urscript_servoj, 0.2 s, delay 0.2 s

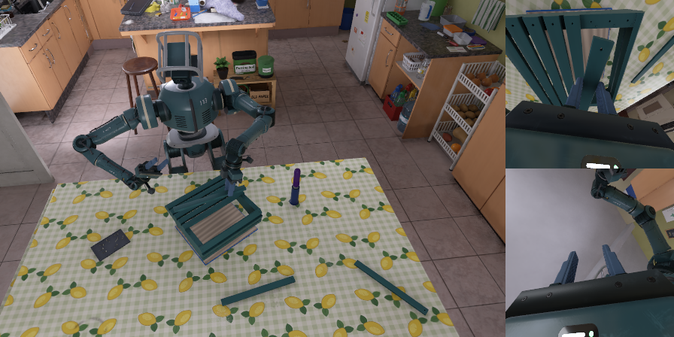R joints 34 77 -71 120 46 70 -38, 361 -200 304, 28 67 69, -26 74 -62, 46. L joints 99 17 -86 63 -82 84 143, 592 44 258, 14 -24 -96, 99 11 11, 25. Torso joints 344. Base. Camera 1505 -148 1283, -68 22 -70, 33 94 -2
servoj([0.5995, 1.3433, -1.2323, 2.0945, 0.7949, 1.2157, -0.6685]) # right
rq_move(148) # right
servoj([1.7228, 0.2902, -1.4996, 1.1074, -1.4296, 1.4663, 2.4953]) # left
rq_move(196) # left
set_torso([0.344])
set_base([0.000, 0.000, 0.0000])

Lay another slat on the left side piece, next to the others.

servoj([1.6491, 0.2498, -1.5457, 0.9759, -1.4310, 1.4628, 2.6453]) # left
rq_move(255) # left
set_base([0.000, 0.000, 0.0004])
